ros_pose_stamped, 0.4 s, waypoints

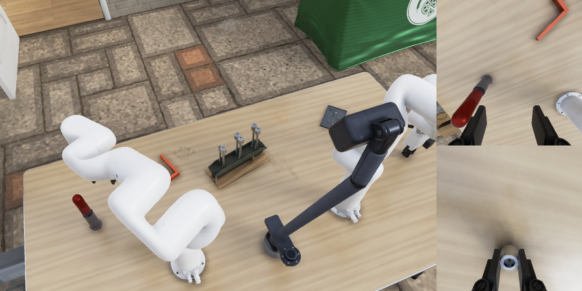R 166 -720 38, 0 0 -100, 21 -98 0, 23. L 337 517 280, 0 0 -100, -42 -91 0, 60. Camera -383 346 1256, 57 -19 -80, -35 -94 -2
right_pose: {position: {x: 0.1663, y: -0.7201, z: 0.0376}, orientation: {x: -0.994, y: -0.108, z: -0.002, w: 0.001}}
right_gripper: {position: 0.0231}
left_pose: {position: {x: 0.3369, y: 0.5171, z: 0.2805}, orientation: {x: 0.976, y: -0.217, z: 0.002, w: 0.002}}
left_gripper: {position: 0.0598}

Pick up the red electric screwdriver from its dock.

right_pose: {position: {x: 0.1663, y: -0.7200, z: 0.0378}, orientation: {x: -0.994, y: -0.108, z: -0.002, w: 0.001}}
right_gripper: {position: 0.0008}
left_pose: {position: {x: 0.3310, y: 0.6313, z: 0.2613}, orientation: {x: 1.000, y: 0.000, z: 0.002, w: 0.000}}
